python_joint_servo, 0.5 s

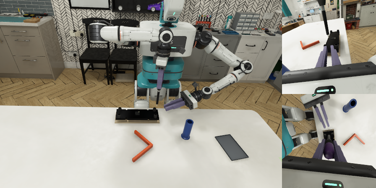R joints 111 26 -90 113 -69 91 13, 352 -60 246, 1 0 -100, 96 -27 1, 31. L joints 40 59 -85 120 152 -10 72, 342 -1 80, 21 -94 -27, -98 -21 -2, 14. Torso joints 328. Base. Camera 1098 -203 718, -81 5 -58, 3 100 4
right.servo_j([1.934, 0.458, -1.575, 1.979, -1.211, 1.583, 0.224])
right.gripper.move(0.031)
left.servo_j([0.704, 1.026, -1.481, 2.096, 2.644, -0.174, 1.263])
left.gripper.move(0.014)
torso.move(0.328)
base.move(0.000, 0.000, 0.000)

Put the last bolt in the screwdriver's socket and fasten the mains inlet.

right.servo_j([1.980, 0.605, -1.644, 2.056, -1.203, 1.558, 0.575])
right.gripper.move(0.021)
left.servo_j([1.415, 0.737, -2.145, 2.148, 2.484, 0.132, 1.752])
